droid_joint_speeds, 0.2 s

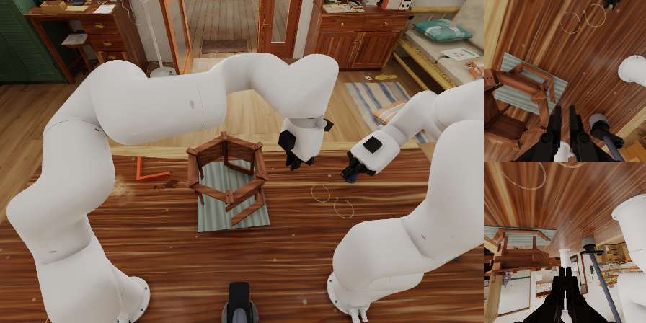R joints 3 2 -32 126 28 99 33, 353 -357 209, -35 71 -61, -92 -37 10, 2. L joints 53 16 10 83 -3 81 5, 326 -160 310, 0 0 -100, -85 -52 0, 11. Camera -83 -3 804, 64 -2 -77, -4 -100 0

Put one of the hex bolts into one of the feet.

[0.15, 0.24, 0.23, -0.10, 0.54, 0.39, -0.04, 1.00, 0.02, 0.15, 0.02, -0.10, -0.03, -0.02, -0.04, 0.87]
